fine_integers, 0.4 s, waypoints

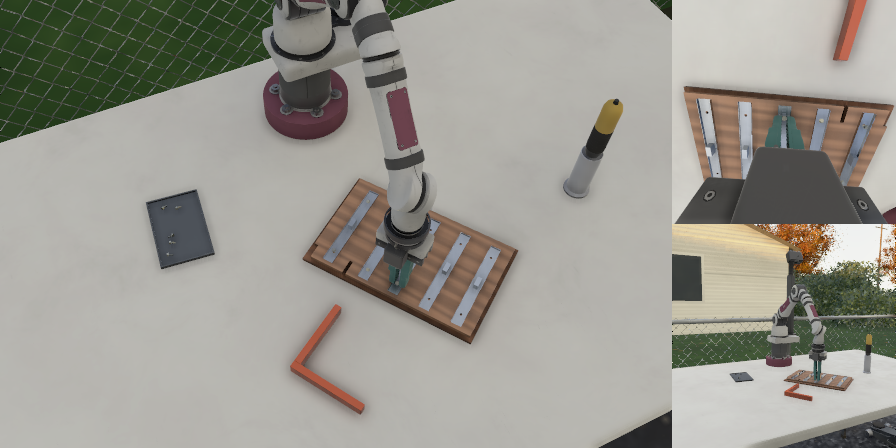R 449 -23 35, 0 0 -100, -82 -58 0, 7. Camera 942 -367 1071, -51 23 -83, 42 91 0
44881,-2323,3506,-27869,14456,57,670

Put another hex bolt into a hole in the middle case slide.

44823,-2302,3353,-27868,14462,63,750
